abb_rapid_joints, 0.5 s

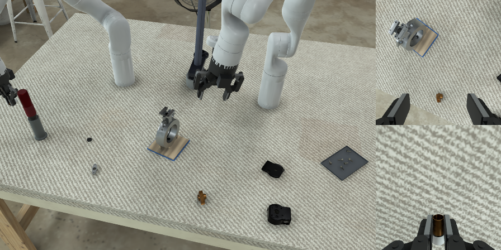R joints -47 40 4 97 -4 44 40, 372 -699 71, 0 1 -100, -23 -97 -1, 13. L joints -8 22 -37 81 1 80 134, 459 143 330, -8 -20 -98, -34 93 -16, 70. Camera 1250 253 989, -69 -16 -70, -23 97 0
T_ROB_R: MoveAbsJ [-47.4,40.0,4.2,96.7,-4.3,44.3,40.2], vmax, fine, tool0;
T_ROB_R: g_MoveTo 12.7;
T_ROB_L: MoveAbsJ [-8.1,22.1,-36.5,80.7,0.7,80.2,134.0], vmax, fine, tool0;
T_ROB_L: g_MoveTo 69.8;

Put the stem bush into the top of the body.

T_ROB_R: MoveAbsJ [-41.7,30.2,5.3,98.6,-10.1,55.5,25.4], vmax, fine, tool0;
T_ROB_R: g_MoveTo 7.1;
T_ROB_L: MoveAbsJ [-8.0,32.8,-33.3,75.1,-11.4,76.8,117.4], vmax, fine, tool0;
T_ROB_L: g_MoveTo 25.1;
